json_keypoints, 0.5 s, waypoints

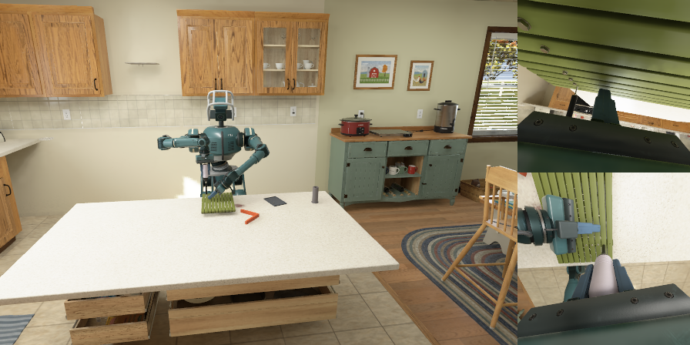R 451 -128 961, 0 0 -100, 17 -98 0, 33. L 506 -105 813, -10 -74 -67, 99 -13 0, 0. Base. Camera 2499 -86 1568, -95 14 -29, 15 99 0
{"right": {"points": [450.7, -128.1, 1081.3, 446.4, -101.6, 961.4, 455.6, -153.9, 961.3]}, "left": {"points": [518.2, -16.9, 893.0, 515.8, -106.5, 812.6, 496.0, -103.8, 812.6]}, "base": [0.0, 0.0, 0.000]}

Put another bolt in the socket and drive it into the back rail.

{"right": {"points": [451.0, -128.7, 1076.1, 449.5, -117.9, 956.1, 453.2, -139.0, 956.1]}, "left": {"points": [518.0, -16.9, 893.2, 515.7, -106.5, 812.8, 495.8, -103.8, 812.8]}}
